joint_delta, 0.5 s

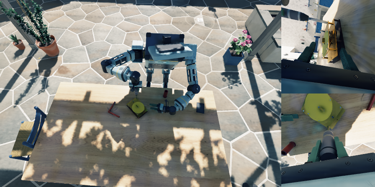R joints 127 53 -81 119 -78 101 -113, 435 -235 1002, -1 2 -100, 0 -100 -2, 34. L joints 83 17 -71 68 139 -55 -2, 516 -83 838, -22 -96 -17, 4 16 -99, 66. Torso joints 378. Base. Camera 1157 -151 2187, -50 -3 -86, -6 100 0

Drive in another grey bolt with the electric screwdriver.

R497500497501496499500490 L501499500499500500501500 B500500500
